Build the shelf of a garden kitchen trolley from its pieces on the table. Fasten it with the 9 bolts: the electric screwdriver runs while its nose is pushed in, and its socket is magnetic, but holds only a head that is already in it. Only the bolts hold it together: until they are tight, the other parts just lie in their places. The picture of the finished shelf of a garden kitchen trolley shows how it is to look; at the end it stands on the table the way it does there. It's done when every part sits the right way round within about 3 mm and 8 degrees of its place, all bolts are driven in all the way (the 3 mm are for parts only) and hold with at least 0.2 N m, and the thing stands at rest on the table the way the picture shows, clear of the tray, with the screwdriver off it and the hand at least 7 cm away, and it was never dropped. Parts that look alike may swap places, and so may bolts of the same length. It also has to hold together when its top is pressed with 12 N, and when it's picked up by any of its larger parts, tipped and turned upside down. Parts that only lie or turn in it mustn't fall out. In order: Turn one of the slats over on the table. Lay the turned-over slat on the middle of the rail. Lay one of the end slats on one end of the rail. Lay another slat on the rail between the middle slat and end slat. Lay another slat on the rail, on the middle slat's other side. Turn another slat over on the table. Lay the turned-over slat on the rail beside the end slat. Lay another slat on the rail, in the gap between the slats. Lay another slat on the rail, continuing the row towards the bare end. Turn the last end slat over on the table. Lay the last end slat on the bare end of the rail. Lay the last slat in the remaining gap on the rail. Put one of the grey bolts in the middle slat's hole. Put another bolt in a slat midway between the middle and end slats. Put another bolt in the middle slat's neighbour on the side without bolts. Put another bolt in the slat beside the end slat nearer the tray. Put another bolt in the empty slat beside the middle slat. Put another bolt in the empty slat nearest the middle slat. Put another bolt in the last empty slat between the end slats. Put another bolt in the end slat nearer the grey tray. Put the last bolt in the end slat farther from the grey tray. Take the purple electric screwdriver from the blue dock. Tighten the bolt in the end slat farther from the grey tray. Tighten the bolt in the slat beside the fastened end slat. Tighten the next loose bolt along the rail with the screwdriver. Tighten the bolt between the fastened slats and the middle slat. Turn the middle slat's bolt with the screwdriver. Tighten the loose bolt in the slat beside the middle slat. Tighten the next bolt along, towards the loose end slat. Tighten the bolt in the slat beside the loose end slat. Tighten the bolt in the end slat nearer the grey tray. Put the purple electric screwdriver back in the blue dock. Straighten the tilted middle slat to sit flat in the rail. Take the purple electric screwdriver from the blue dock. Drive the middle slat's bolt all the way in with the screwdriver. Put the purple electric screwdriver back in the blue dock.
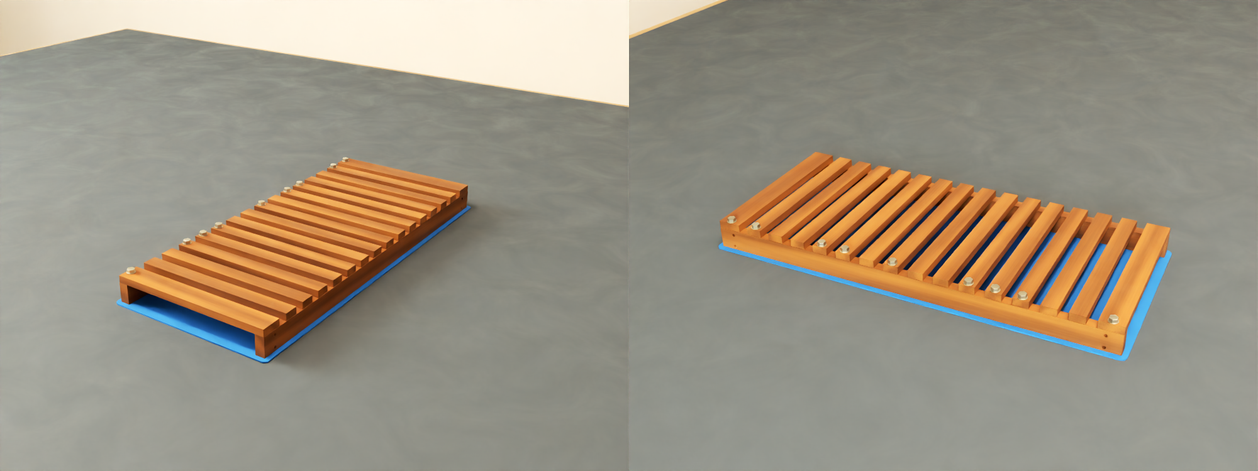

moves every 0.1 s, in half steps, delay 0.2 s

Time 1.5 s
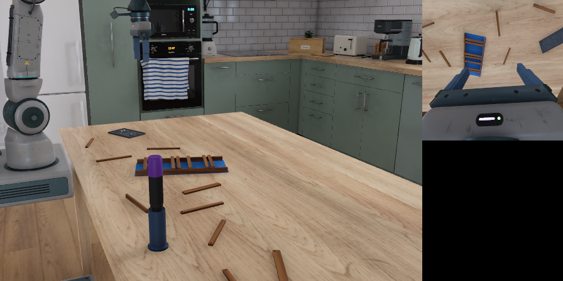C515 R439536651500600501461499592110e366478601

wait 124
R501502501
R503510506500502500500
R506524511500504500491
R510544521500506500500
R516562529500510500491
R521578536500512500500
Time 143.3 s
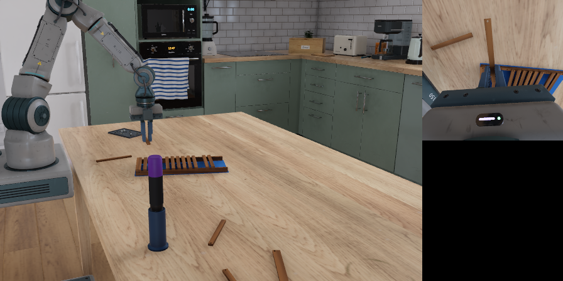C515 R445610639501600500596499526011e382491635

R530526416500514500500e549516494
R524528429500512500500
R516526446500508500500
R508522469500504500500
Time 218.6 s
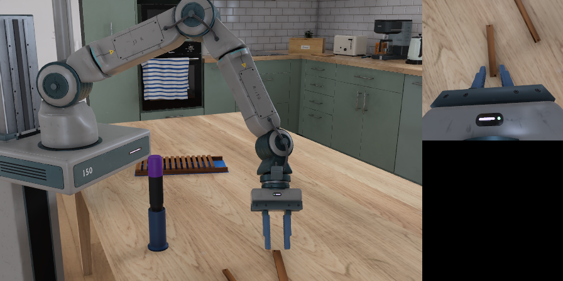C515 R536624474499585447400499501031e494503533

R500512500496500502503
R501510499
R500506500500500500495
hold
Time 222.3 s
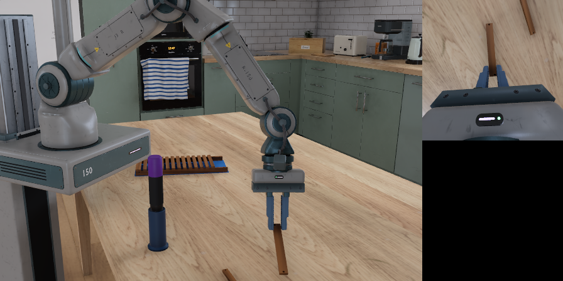C515 R536611478499599484400499501017e478490503

R500466514541500500500
R499468513541500500500
R499472513541500500500
R500474511540500499500
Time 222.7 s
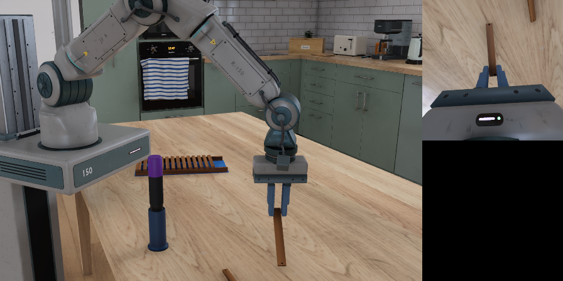C515 R536603480499599513400499501017e469491488

R502476513540500499500
R500478514541500500500
R500482514541500500500
R500484514541500500500
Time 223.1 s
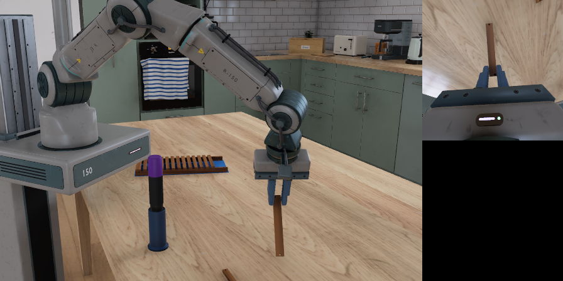C515 R536598483499591541400499500017e464498477

R500486514540500502500
R500490514538500500500
R500494514540500499500
R500500514541502500500
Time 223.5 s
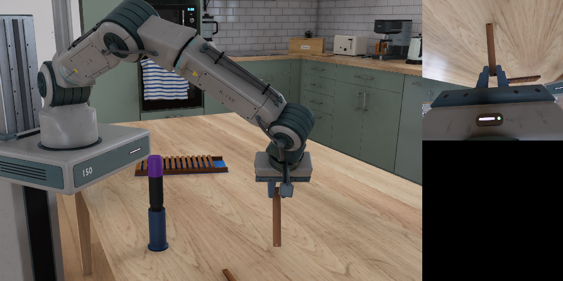C515 R536595486499576565400499500017e462509469

R500506514540502502500
R500508511538500500500
R499508507535500501500
R500510497528500499500
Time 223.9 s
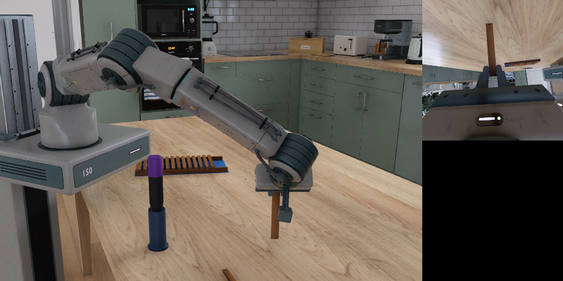C515 R536595488499554584400499500017e463524464

R500512483520500499500
R501514467506500500500
R502516455494500500500
R501518446482500499500
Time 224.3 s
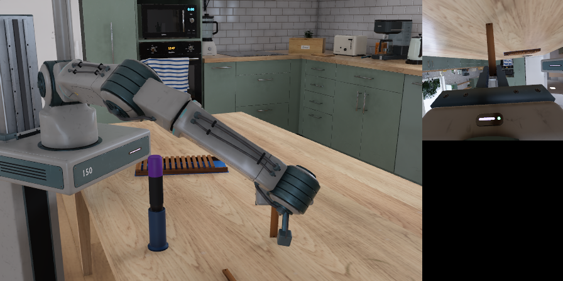C515 R536598485500541591400499500017e464536464

R500524445472500501500
R500530448466500501500
R500536453462500500500
R500536459459500500500
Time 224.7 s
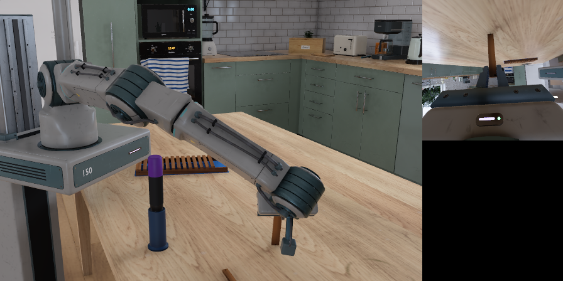C515 R536602473500557582400499500017e466536465

R499536463459500500500
R501536467459500500500
R499536469459500500500
R499538475459500500500
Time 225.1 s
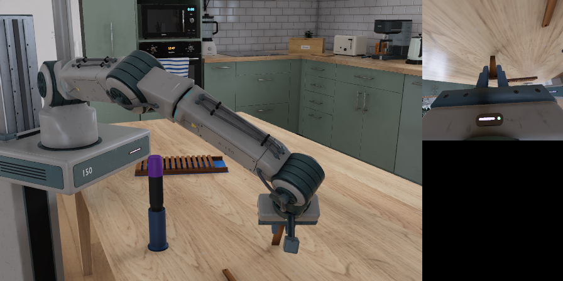C515 R536610465500577563400499501017e466528466

R499538477460500501500
R500536483460500501500
R498534484459500500500
R500534489459500500500
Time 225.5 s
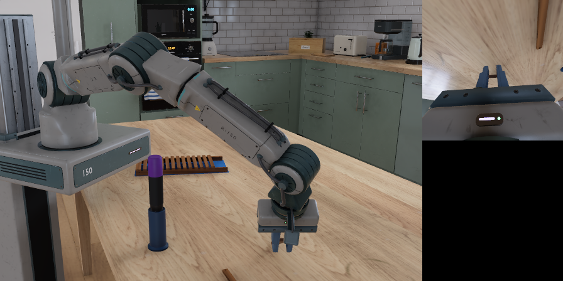C515 R536618460499592539400499501017e468519470

R501532490462500500500
R503528491466500501500
R501524493472500501500
R501518496479500499500
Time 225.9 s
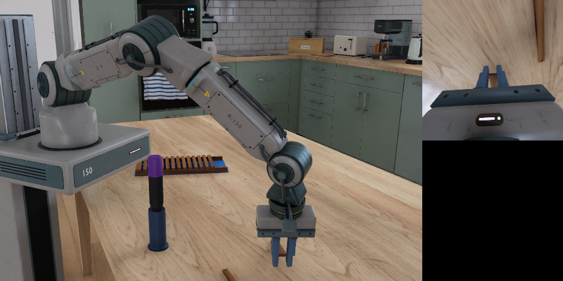C515 R536624458499599513400499501017e472513477

R500514497484500499500
hold
hold
hold
